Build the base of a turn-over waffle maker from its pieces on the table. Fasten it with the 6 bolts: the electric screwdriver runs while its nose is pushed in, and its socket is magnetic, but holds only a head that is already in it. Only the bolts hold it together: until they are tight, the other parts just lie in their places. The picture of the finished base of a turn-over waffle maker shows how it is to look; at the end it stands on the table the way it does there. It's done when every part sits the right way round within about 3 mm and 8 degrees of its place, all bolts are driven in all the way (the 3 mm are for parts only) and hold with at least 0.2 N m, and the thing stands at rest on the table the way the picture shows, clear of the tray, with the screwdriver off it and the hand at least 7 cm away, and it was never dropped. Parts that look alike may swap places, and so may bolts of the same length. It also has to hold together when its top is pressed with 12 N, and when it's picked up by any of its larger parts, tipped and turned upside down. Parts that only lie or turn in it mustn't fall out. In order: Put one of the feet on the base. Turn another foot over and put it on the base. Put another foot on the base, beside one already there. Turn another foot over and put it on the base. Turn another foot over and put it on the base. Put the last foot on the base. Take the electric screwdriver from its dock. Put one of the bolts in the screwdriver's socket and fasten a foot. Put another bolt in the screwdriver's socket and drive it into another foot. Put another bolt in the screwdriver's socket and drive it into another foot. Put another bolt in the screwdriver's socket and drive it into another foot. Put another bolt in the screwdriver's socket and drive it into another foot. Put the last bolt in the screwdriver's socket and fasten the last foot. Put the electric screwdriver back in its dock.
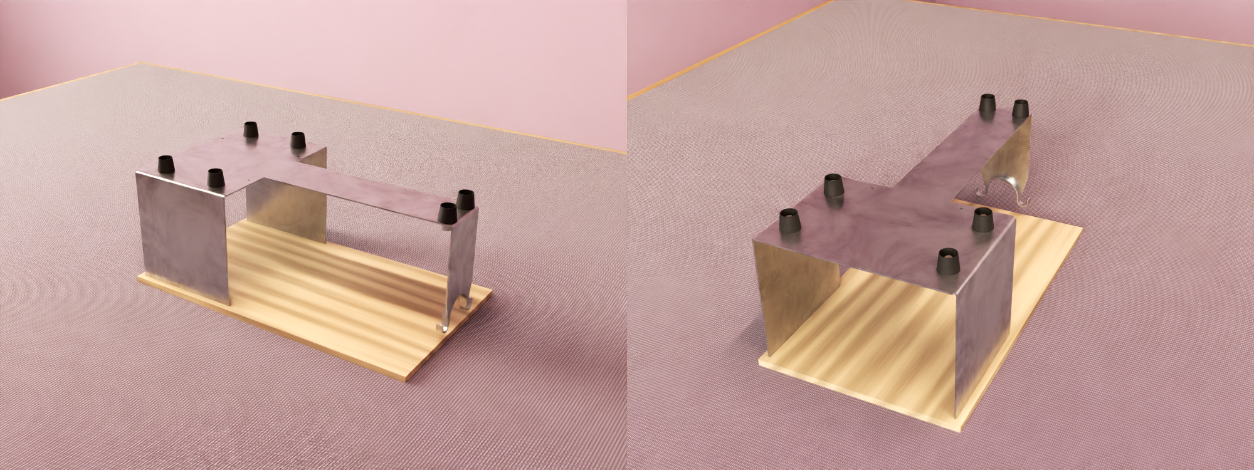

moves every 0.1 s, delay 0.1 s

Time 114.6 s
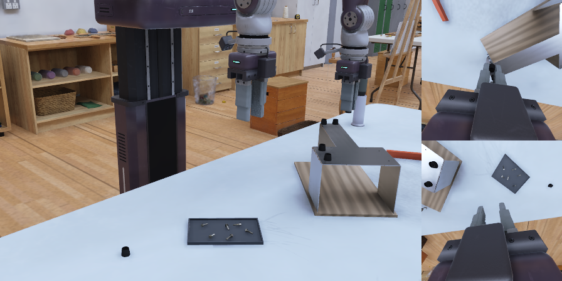C518 R521561473499600499430499429034e503439491 L592575538500600500435500424014e575451554

L505499448499503500500
L505499447499503500500
L505500447499503500500
L506500447499503500500
L506501452
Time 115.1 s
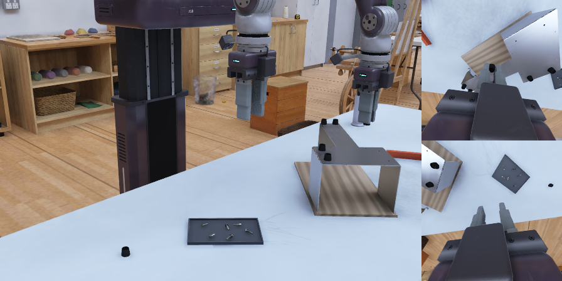C518 R520561473500600499429499429034e503438491 L594574509500600500431500428014e569462543

L504506467498502500500
L501509482
L501506493
hold
L500499502500500499500
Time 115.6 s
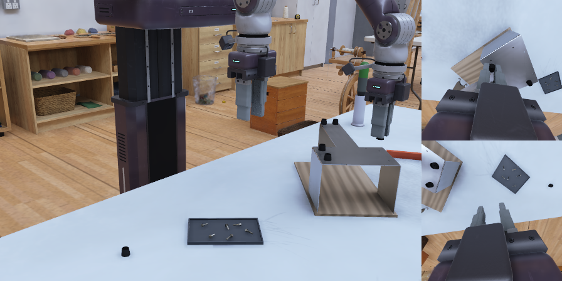C518 R520561473500600500429500429034e503438491 L596577492499600499429499430014e566477539

hold
L499499501
hold
hold
hold
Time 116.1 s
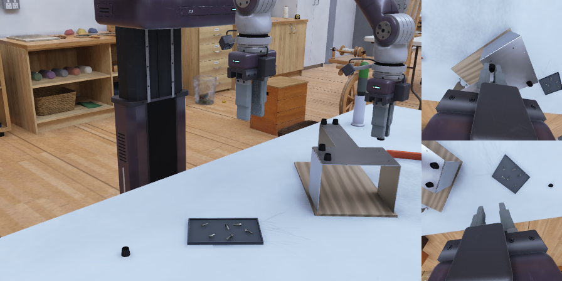C518 R520561473500600500429500429034e503438491 L596577492500600499429500430014e566477539

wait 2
L500500501
L500505502
L499510503
L499511502
L500510502
L500508501
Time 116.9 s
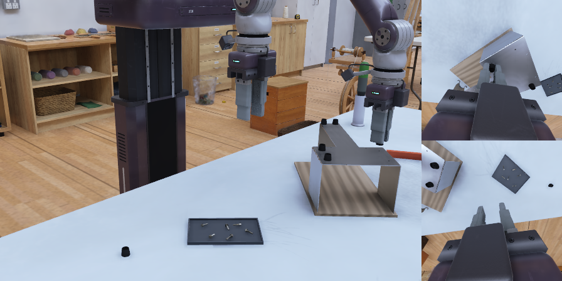C518 R520561473500600500429500429034e503438491 L596581493500600500429500430014e566481539

L499505501
L499503501
hold
L499500501
hold
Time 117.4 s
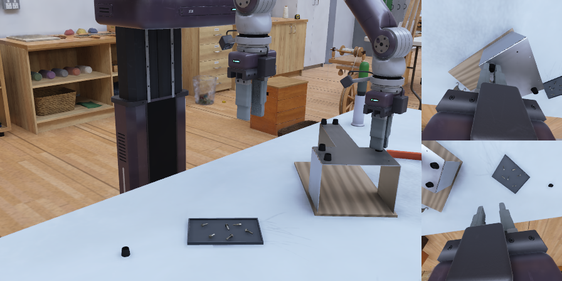C518 R520561473500600500429500429034e503438491 L596584493500600499429500430014e566484539

hold
hold
hold
hold
hold
L500500502
hold
hold
L499500501
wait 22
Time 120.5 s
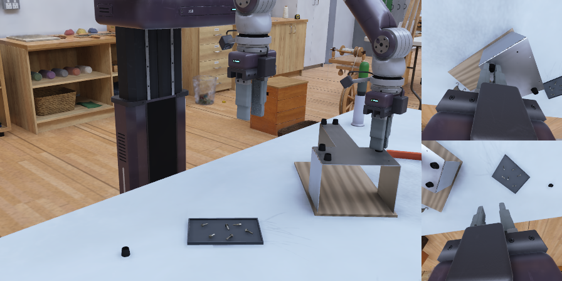C518 R520561473500600500429500429034e503438491 L596585493500600499429500430014e566485539

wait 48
L499500501500500500514
L499500502500500500509
hold
hold
hold
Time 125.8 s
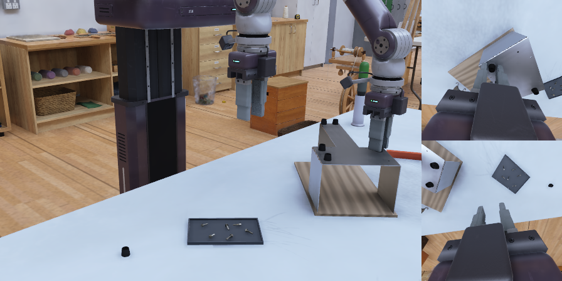C518 R520561473500600500429500429034e503438491 L596585493500600500429500430023e566485539

hold
L500494501
L500483501
L499475509500500500512
L499476527
L499483543
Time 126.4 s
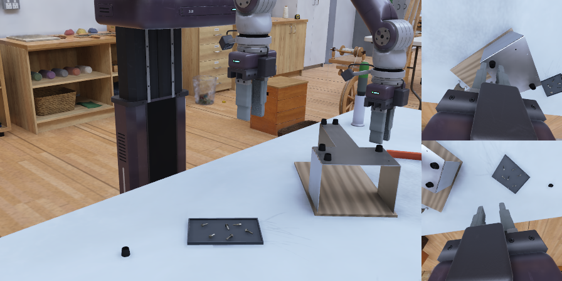C518 R520561473500600500429500429034e503438491 L596579494500600499429500430035e566477539

L499490551
R500499501 L500494554
L500496554
L499497549
L499498539
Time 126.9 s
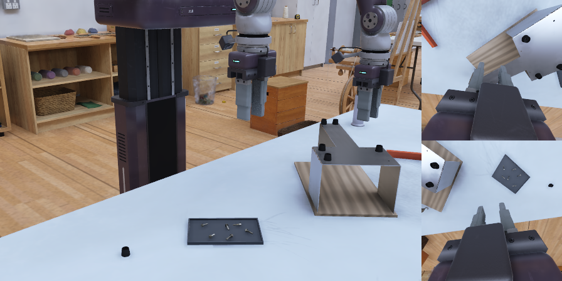C518 R521561473500600500430500429034e503438491 L597574520501600499429499430035e572457548

L499498527
L499499513
hold
L499500501
L499499501500499500500
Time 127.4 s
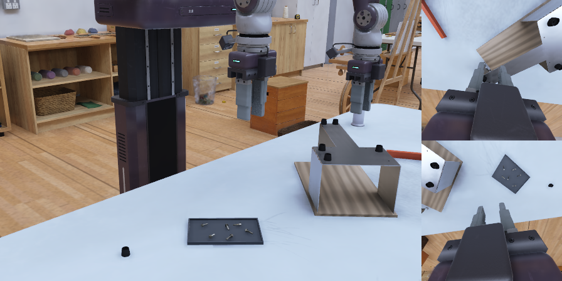C518 R521561473500600500429500429034e503438491 L597573531500600499429500430035e575453553

hold
hold
hold
hold
B504507500
B512520500
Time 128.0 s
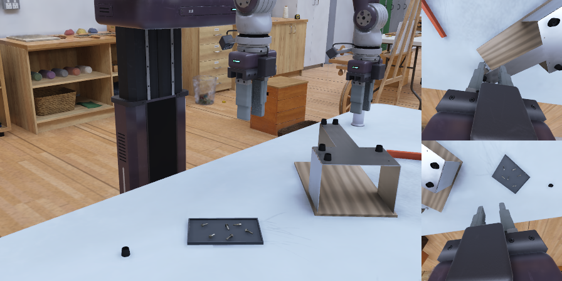C518 R521561473500600500429500429034e503438491 L597573532500600499429500429035e575453553

B520533500
B525540500
B526541501
B522536501
B515525500
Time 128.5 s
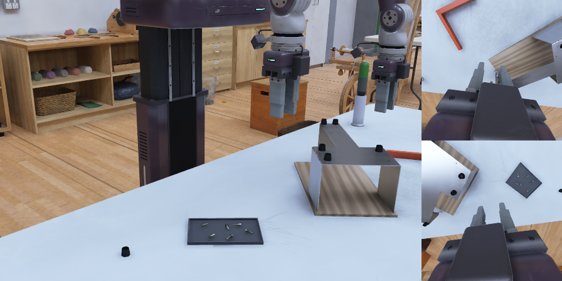C518 R541561478499600499430499429034e523439496 L617574536500600499430499429035e595453558

hold
L492496499
hold
hold
hold
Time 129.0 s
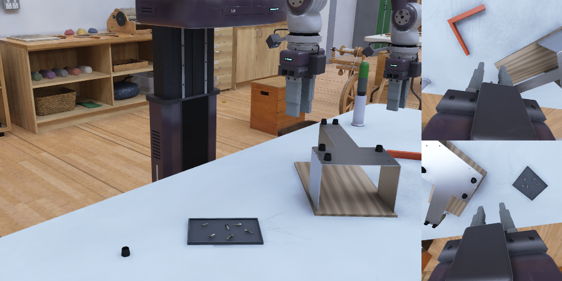C518 R546561479500600500430500429034e529438497 L622573538501600499429500429035e601453559

hold
hold
hold
hold
hold
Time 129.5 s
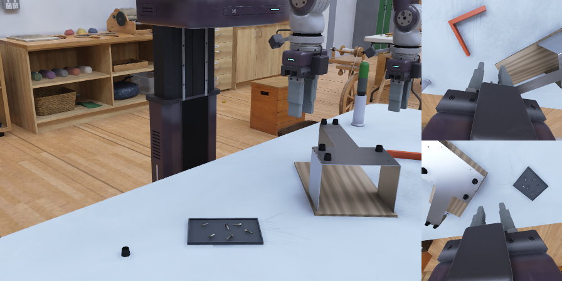C518 R547561480500600500430499429034e530438497 L623574538500600499430500429035e602453559

hold
hold
hold
hold
R493501498
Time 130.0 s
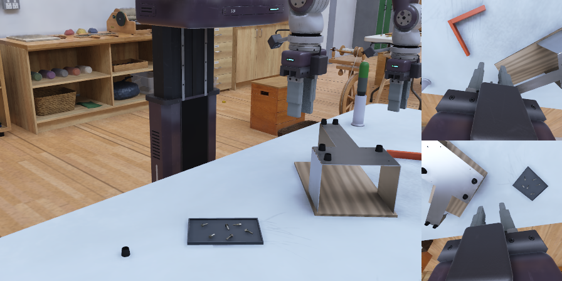C518 R547561479500600500430499429034e530438497 L623574538500600499430500429035e601453559

R484506493
R474511487
R465514481
R459516477
R457518477
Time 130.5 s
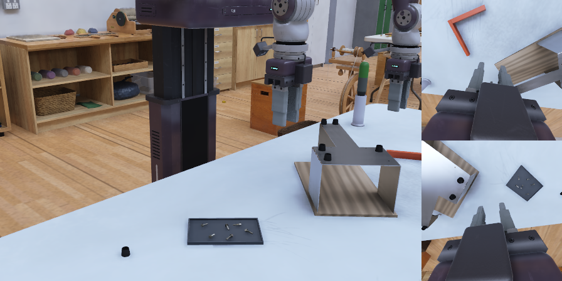C518 R537566474500600500430500429034e524442491 L623574538500600499430500429035e601453559

R457518478
R457518478
R458518478
R458519479
R458519479
